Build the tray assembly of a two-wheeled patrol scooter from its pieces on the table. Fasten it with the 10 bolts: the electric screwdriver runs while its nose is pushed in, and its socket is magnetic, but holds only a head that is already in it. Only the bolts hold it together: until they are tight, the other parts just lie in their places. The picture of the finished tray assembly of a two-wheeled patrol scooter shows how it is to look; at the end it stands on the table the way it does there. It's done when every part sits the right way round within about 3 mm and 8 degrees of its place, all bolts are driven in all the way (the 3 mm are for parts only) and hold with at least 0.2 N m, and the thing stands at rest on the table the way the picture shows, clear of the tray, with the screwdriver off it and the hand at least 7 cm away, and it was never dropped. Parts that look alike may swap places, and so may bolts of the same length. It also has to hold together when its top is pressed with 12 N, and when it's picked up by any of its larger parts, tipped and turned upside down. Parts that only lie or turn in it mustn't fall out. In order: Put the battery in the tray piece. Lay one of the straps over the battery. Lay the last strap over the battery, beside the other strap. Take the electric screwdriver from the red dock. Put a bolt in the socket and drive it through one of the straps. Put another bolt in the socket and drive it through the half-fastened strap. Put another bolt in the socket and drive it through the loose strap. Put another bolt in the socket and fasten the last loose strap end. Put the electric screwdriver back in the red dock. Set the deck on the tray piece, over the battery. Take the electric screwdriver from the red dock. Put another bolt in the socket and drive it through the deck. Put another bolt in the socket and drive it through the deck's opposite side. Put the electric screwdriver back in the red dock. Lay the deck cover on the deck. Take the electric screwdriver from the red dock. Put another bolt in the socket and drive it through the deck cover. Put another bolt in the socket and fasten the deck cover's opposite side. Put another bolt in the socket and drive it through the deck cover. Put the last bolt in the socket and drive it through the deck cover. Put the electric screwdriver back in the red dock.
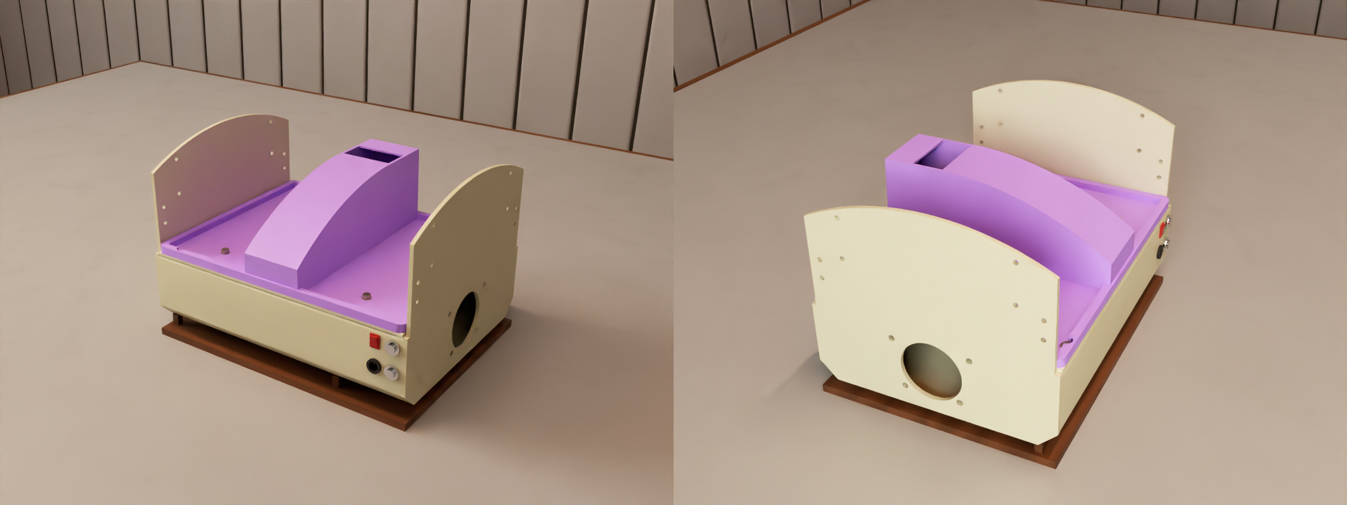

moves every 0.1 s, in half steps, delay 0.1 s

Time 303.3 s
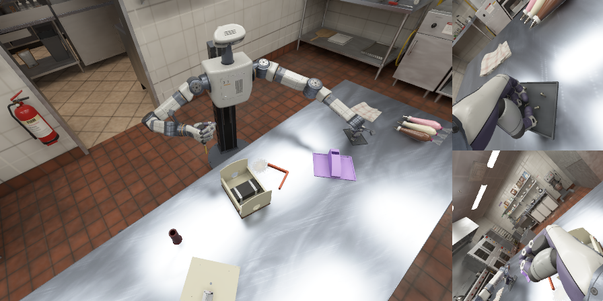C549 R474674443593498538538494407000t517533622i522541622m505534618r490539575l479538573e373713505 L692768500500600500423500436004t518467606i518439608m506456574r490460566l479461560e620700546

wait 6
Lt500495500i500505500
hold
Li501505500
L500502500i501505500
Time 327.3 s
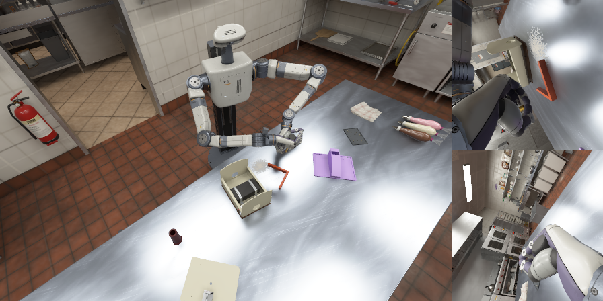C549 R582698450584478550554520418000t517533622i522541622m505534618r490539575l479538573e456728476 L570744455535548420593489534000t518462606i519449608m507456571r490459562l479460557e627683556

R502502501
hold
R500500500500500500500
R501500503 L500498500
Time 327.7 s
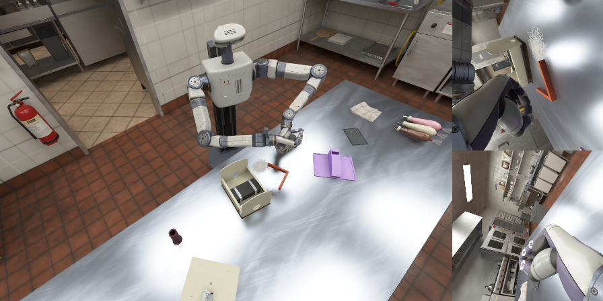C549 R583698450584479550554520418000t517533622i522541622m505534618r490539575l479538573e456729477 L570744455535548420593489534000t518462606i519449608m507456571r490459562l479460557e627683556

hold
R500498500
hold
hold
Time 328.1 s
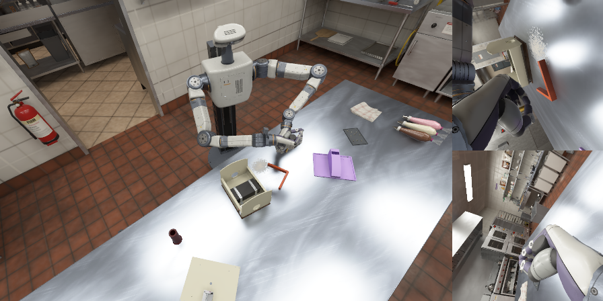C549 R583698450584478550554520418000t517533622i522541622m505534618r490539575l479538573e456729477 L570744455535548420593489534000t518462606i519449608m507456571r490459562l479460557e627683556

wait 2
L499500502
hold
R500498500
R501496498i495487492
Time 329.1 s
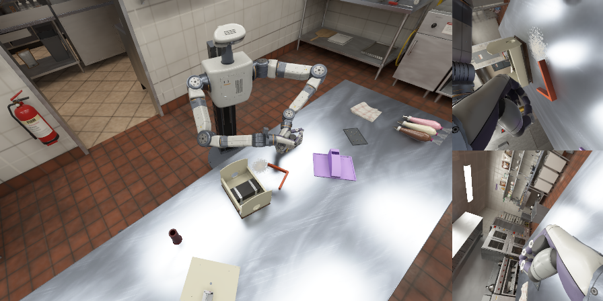C549 R583697450584478550554520418000t517533622i521541622m505534618r490539575l479538573e457729477 L570744455535548420593489534000t518462606i519449608m507456571r490459562l479460557e627683556

R500490500
R500492500t505519493i494486492
R499492497 Lt499499499
R500492496
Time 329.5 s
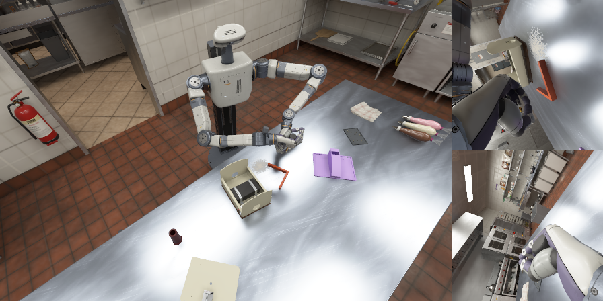C549 R583695449584478550554520418000t517534622i522542623m505534618r490539575l479538573e457727476 L570744455535548420593489534000t518462606i519449608m507456571r490459562l479460557e627683556

L500500500
hold
hold
hold
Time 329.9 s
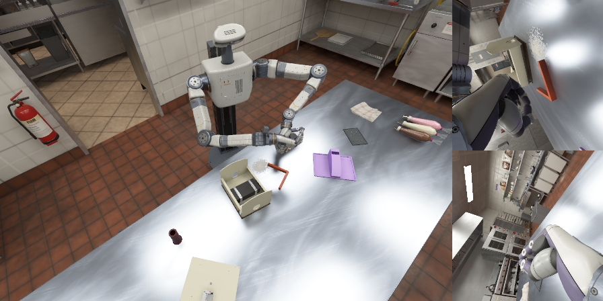C549 R583695449584478550554520418000t517534622i522542623m505534618r490539575l479538573e457727476 L570744455535548420593489534000t517462606i519449608m507456571r490459562l479460557e627683556

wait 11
Lt501499500
hold
hold
hold
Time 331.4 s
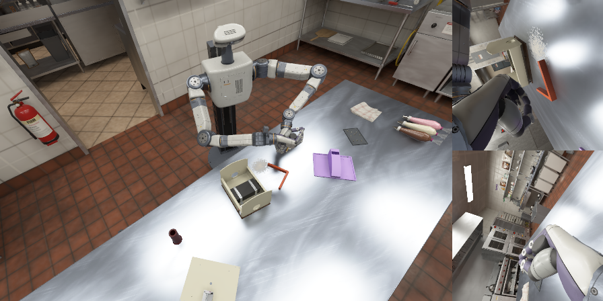C549 R583695449584478550554520418000t517534622i522542623m505534618r490539575l479538573e457727476 L570744455535548420593489534000t518462606i519449608m507456571r490459562l479460557e627683556

hold
hold
hold
hold
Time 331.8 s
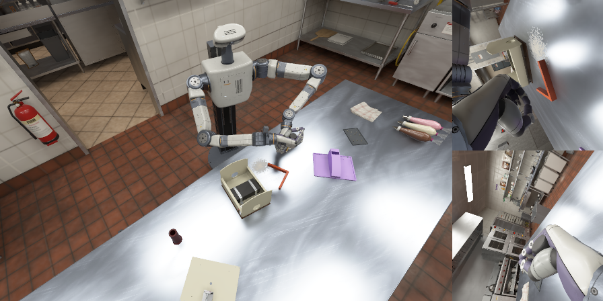C549 R583695449584478550554520418000t517534622i522542623m505534618r490539575l479538573e457727476 L570744455535548420593489534000t518462606i519449608m507456571r490459562l479460557e627683556

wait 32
Ri494486491
hold
hold
hold
Ri494486492
hold
hold
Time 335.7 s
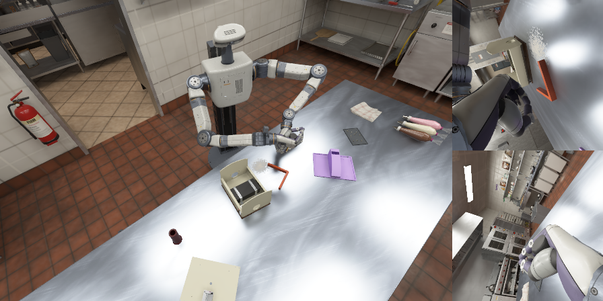C549 R583695449584478550554520418000t517534622i522542623m505534618r490539575l479538573e457727476 L570744455535548420593489534000t518462606i519449608m507456571r490459562l479460557e627683556

hold
Ri494485491
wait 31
R502498501499498502500
R504500502499496502500
R507502503498492504500
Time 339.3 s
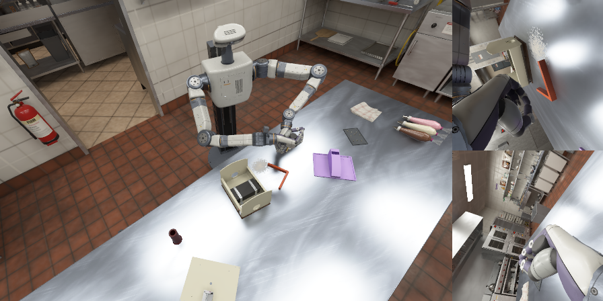C549 R583695449583478551555520419000t517534622i522542623m505534618r490539575l479538573e457727476 L570744455535548420593489534000t518462606i519449608m507456571r490459562l479460557e627683556

R508506506497490505500
R510504507497490505500
R508504506500492504500
R506504505500494504500
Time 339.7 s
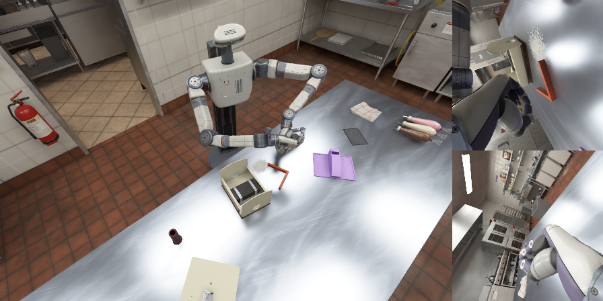C549 R584696450580481557560521423000t517534622i522542623m505534618r490539575l479538573e460727476 L570744455535548420593489534000t518462606i519449608m507456571r490459562l479460557e627683556

R505504504498494504500
hold
R502502501
hold
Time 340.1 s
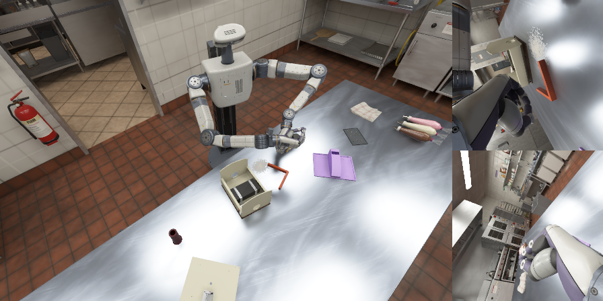C549 R585697451578482559562521424000t517534622i522542623m505534618r490539575l479538573e462726477 L570744455535548420593489534000t518462606i519449608m507456571r490459562l479460557e627683556

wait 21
R499500502
hold
R498502504
hold
R499502502
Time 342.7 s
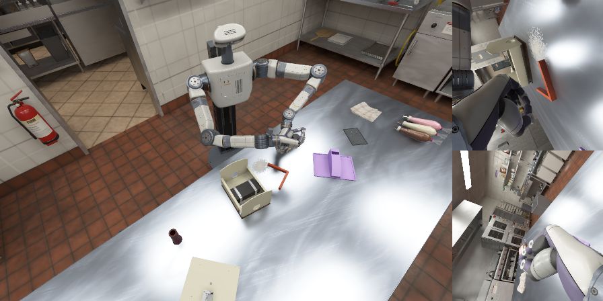C549 R585698451579482559562521424000t517534622i522542623m505534618r490539575l479538573e462727477 L570744455535548420593489534000t518462606i519449608m507456571r490459562l479460557e627683556

hold
hold
R502500501
hold
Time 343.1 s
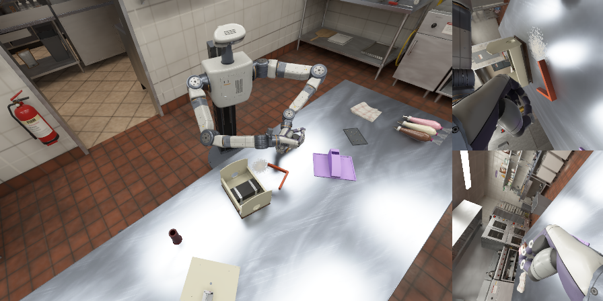C549 R585698451579482559562521424000t517534622i522542623m505534618r490539575l479538573e462727477 L570744455535548420593489534000t518462606i519449608m507456571r490459562l479460557e627683556

R500500500
R499500502
hold
R499500502
hold
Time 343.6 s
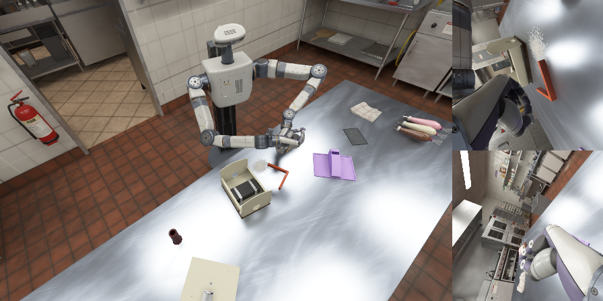C549 R585698452579482559562521424000t517534622i522542623m505534618r490539575l479538573e462727477 L570744455535548420593489534000t518462606i519449608m507456571r490459562l479460557e627683556

R499500502 Lt499499500
R497502501
hold
R499500502 Lt500499500
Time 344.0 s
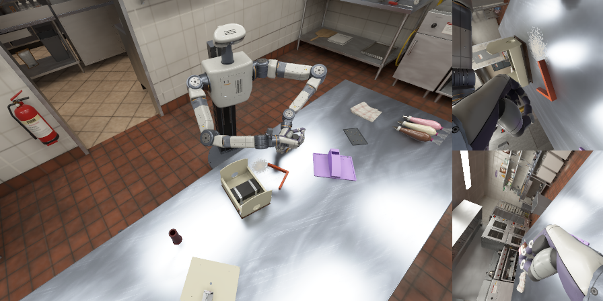C549 R585699452579482559562521424000t517534622i522542623m505534618r490539575l479538573e461728477 L570744455535548420593489534000t517462606i519449608m507456571r490459562l479460557e627683556

R501500503 L500498500
hold
hold
R500502500
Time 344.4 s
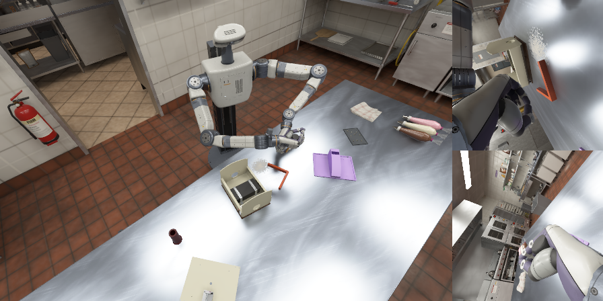C549 R585699452579482559562521424000t517534622i522542623m505534618r490539575l479538573e461728477 L570744455535548420593489534000t518462606i519449608m507456571r490459562l479460557e627683556

R500498500
R500498500
hold
Li500502498
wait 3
R500498500
R501496498
R501492498
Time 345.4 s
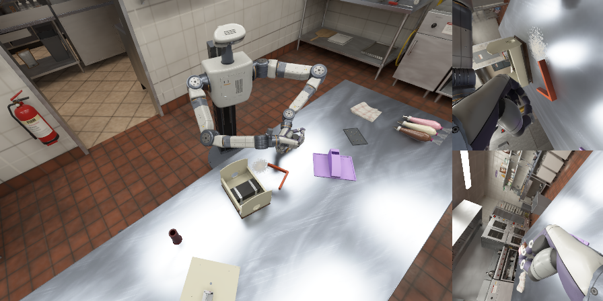C549 R585699452579482559562521424000t517534622i522542623m505534618r490539575l479538573e462728477 L570744455535548420593489534000t518462606i519449608m507456571r490459562l479460557e627683556

R499490497 L499500502
R499488497 L499500502
R499488497 Lt500498499i500502499
R501490498 Li500501500
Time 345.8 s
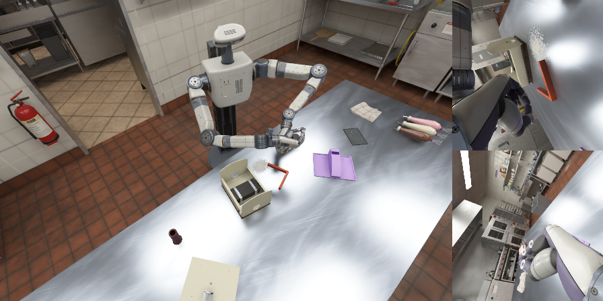C549 R585697451578482559562521424000t517534622i522542623m505534618r490539575l479538573e462727477 L570744456535548420593489534000t517462607i519450607m507456571r490459562l479460557e627683556

R501492498
hold
hold
hold
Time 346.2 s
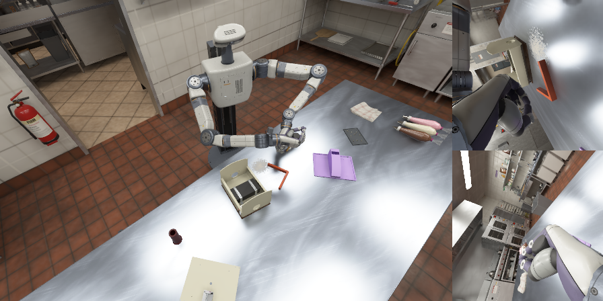C549 R585696451579482559562521424000t517534622i522542623m505534618r490539575l479538573e462726476 L570744455535548420593489534000t517461606i519450607m507456571r490459562l479460557e627683556

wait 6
L500500500
hold
hold
hold
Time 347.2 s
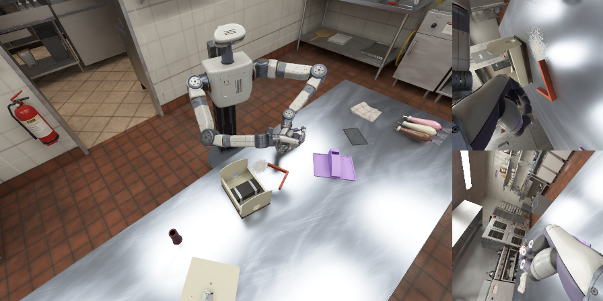C549 R585696451579482559562521424000t517534622i522542623m505534618r490539575l479538573e462726476 L570744455535548420593489534000t517461606i519450607m507456571r490459562l479460557e627683556

hold
hold
hold
hold
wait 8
